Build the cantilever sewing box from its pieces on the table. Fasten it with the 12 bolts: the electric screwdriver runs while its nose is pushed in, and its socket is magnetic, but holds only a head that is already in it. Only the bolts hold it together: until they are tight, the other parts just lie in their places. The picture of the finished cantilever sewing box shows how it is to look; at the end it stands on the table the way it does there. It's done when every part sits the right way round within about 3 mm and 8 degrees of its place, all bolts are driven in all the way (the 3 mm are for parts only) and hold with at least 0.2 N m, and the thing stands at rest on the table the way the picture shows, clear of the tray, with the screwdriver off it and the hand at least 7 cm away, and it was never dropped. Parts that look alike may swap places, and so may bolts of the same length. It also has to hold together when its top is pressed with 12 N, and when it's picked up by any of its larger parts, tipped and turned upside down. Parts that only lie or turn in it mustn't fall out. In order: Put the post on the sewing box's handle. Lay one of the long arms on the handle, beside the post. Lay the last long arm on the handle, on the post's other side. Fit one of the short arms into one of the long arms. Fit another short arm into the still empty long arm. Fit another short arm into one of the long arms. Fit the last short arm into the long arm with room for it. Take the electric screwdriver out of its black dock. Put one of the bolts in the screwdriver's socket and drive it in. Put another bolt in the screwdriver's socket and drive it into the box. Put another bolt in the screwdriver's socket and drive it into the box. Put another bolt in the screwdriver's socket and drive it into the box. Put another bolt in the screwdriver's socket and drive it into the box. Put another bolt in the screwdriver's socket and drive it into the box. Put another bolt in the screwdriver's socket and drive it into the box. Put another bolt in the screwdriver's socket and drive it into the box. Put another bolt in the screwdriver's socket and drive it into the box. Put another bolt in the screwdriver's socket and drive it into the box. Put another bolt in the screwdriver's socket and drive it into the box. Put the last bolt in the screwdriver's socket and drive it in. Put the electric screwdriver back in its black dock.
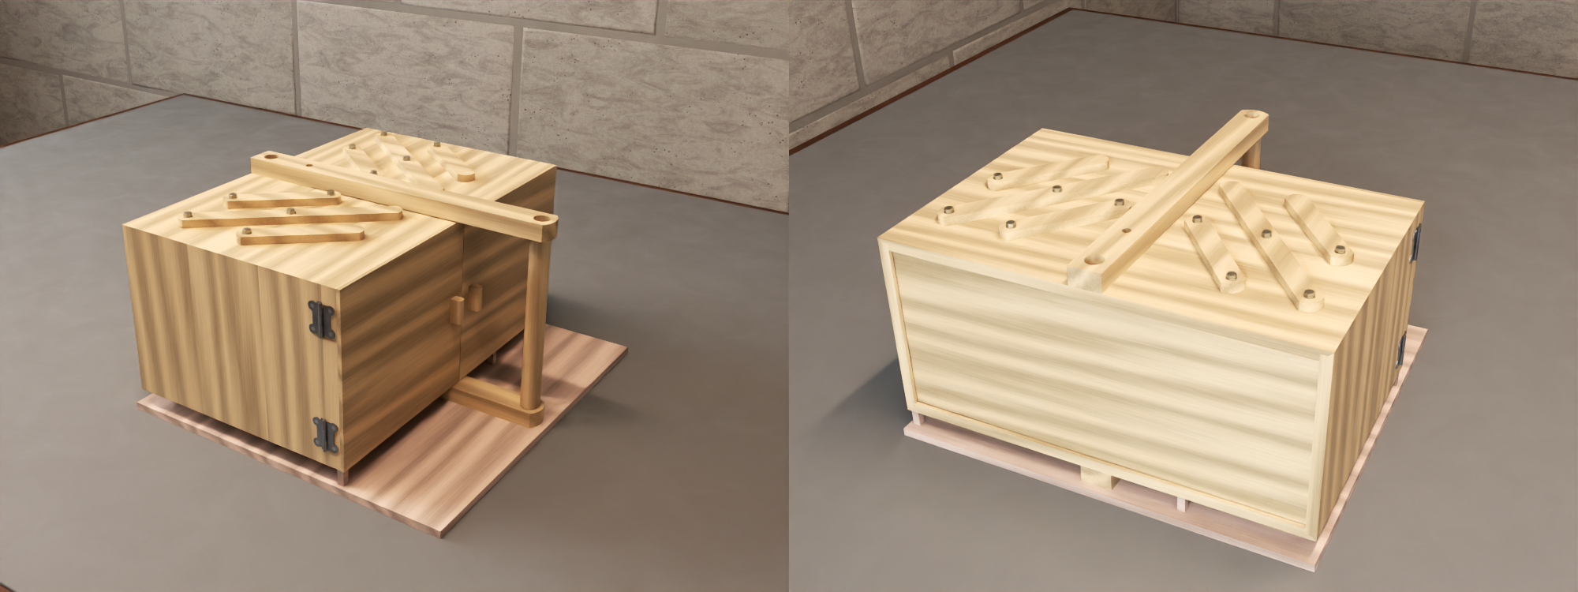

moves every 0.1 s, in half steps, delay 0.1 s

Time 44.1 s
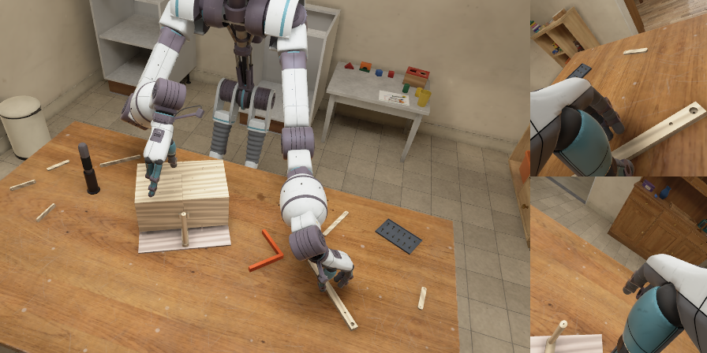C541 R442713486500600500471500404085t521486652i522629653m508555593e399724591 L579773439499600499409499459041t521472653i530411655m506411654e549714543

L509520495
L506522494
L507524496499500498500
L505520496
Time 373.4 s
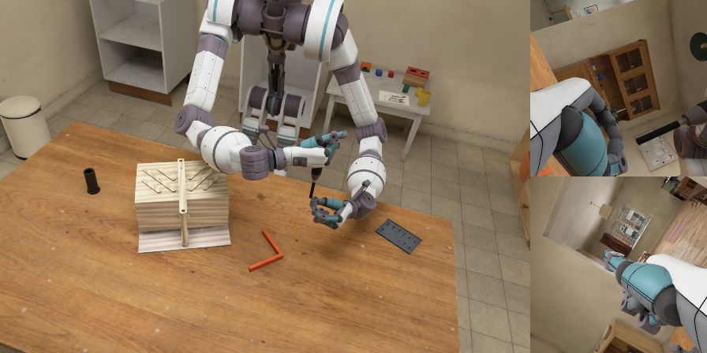C541 R567672498565490575575496434000t586616598i532554587m507547574e455717566 L558730481404471503503503600000t524449633i528435634m509444579e638746616

R438490523501512502500e431520534 L515512502497502476500t500504500i499494501m500500510
R420498531501516502500 L515512502497504470500m500500511e549466489
R404502536498518501500 L517510501495504464500
R399502539498520501500e403530574 L519506500492504461500m500500503
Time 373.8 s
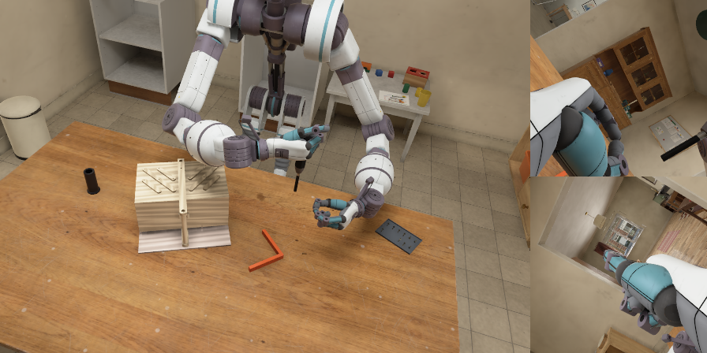C541 R555671502572490568568497427000t586616598i532554587m507547574e443720572 L561733482401489506505505600000t524453633i527430635m509446591e643742615

R397504540500520500500 L521508502492504461500
R397502540500520500500e406520581 L520506502494504460500
R397502540498520501500 L520508502494502460500
R397504540498520501500 L519508500494502460500
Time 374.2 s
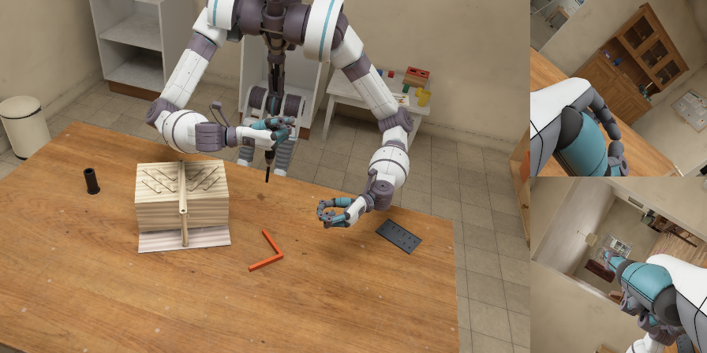C541 R534671510582490556556497417000t586616598i532554587m507547574e423726588 L565736482402517508509507599000t524453633i527430635m509446592e658729611

R398504542499520498500e420510594 L520510502495504462500e570406468
R398502542499520498500 L519508500495504462500
R398502542498520501500 L517510501495504462500
R399506539498520501500 L515508502494504460500
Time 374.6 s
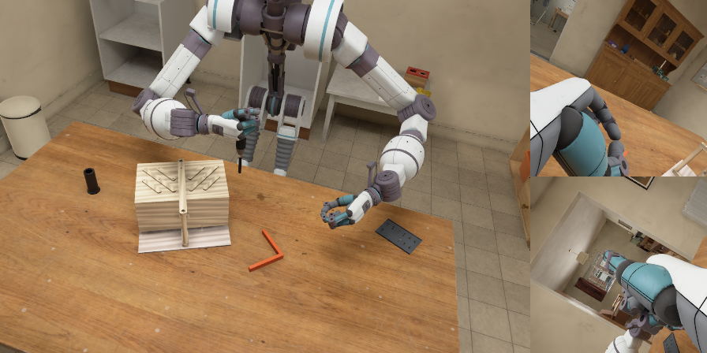C541 R513672518590490542542497409000t586616598i532554587m507547574e406728608 L569739482410543509514508599000t524453633i527430635m509446592e672710604

R396506536500520500500 L515508502494504460500
R396506536500520500500e443488601 L515508500494504460500
R394506537500520500500 L515510500494504460500
R395506539500520500500 L515508500494504460500
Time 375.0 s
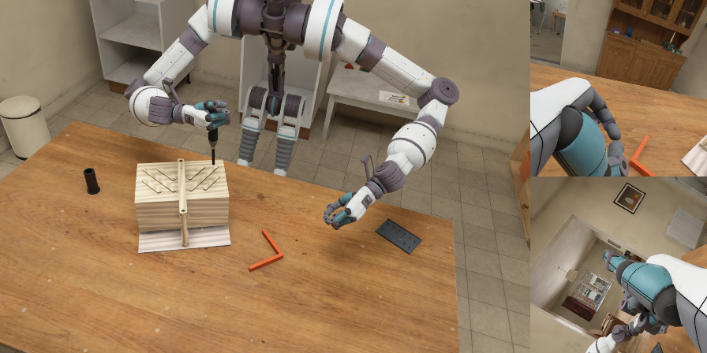C541 R492673525596490528528496404000t586616598i532554587m507547574e393727629 L573742482426567508518508598000t524453633i527430635m509446592e682686594

R395508541500518500500 L514512504495504462500
R395506541498518501500 L514512504495504462500
R399506539498520501500e471476603 L515512502494502460500
R402506536500520500500 L515510500494502460500
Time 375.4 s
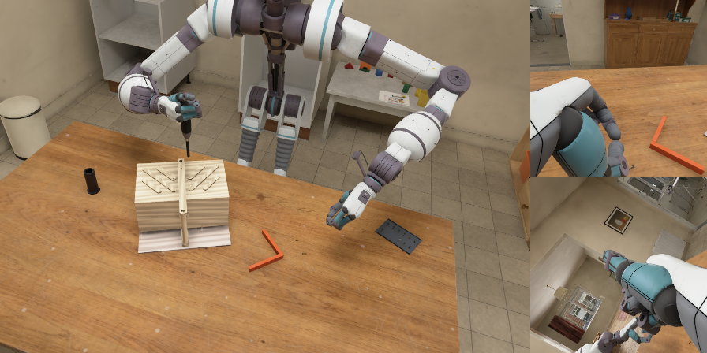C541 R470675533599490513513496401000t586616598i532554587m507547574e385724652 L576746483447584507523506597000t524453633i527430635m509446592e685670587

R411504536500518500500m500503495 L515512502494504460500
R421504530500514500500 L513512502494504460500
R442502524500510500500 L515514502494504460500
R465502515498506501500 L513516500494504460500
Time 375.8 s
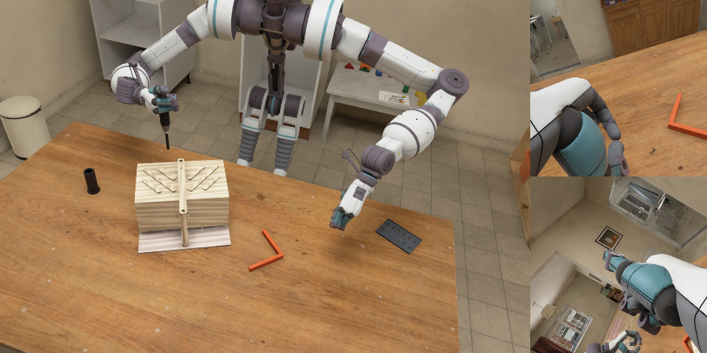C541 R453675539599490501500497400000t586616598i532554587m507546574e382719671 L581748483472596504526504596000t524453633i527430635m509446592e683673586

R483502505 L511514501495502464500
R496500499501500502500 L508510500497502470500
L505508503497502478500
R500498500 L504506501497502484500
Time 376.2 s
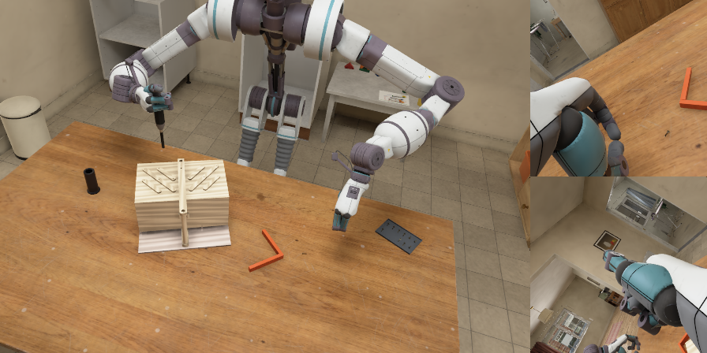C541 R449676540599490499498496400000t586616598i532554587m507546574e382719675 L584751483495600501528501596000t524453633i527430635m509446592e681679584

hold
L501500502
hold
hold
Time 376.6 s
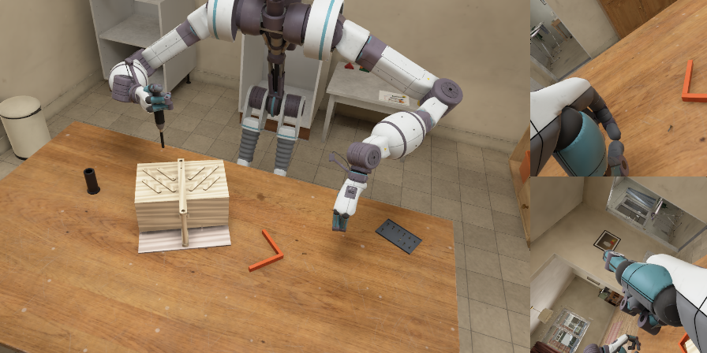C541 R449676540599490499498497400000t586616598i532554587m507546574e382719675 L584752483500600500529500596000t524453633i527430635m509446592e680681583

hold
L500500500
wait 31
L496506499500498500500
L489514499501494502500
L480528496501488504500
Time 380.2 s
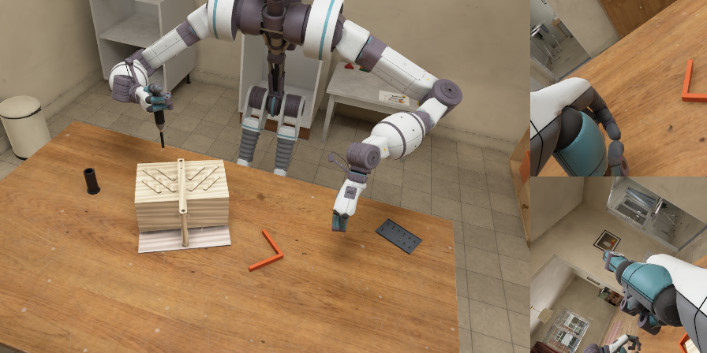C541 R449676540599490499498497400000t586616598i532554587m507546574e382719675 L584752483500600500528500596000t524453633i527430635m509446592e679682583

L470540492499482504500
R500500500 L459556490497474505500
L450568488496470507500
L448574489497468509500
